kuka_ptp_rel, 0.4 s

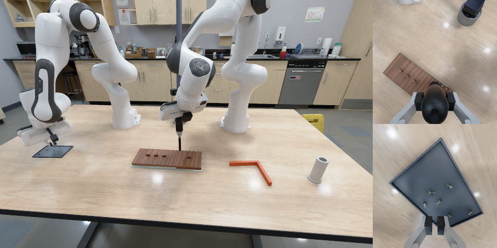R joints 2 21 -31 152 48 15 49, 365 -610 39, 0 0 -100, 83 -56 0, 8. L joints 41 -1 -6 141 37 58 -134, 362 49 203, -44 -31 -84, -57 82 0, 33. Camera 1050 144 532, -88 -8 -46, -9 100 -1

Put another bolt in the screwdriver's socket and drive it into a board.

R: PTP_REL {A1 -5.10, A2 -1.39, A3 4.82, A4 0.61, A5 -6.70, A6 -1.50, A7 -23.38}
R: GRIP(8.8)
L: GRIP(1.4)
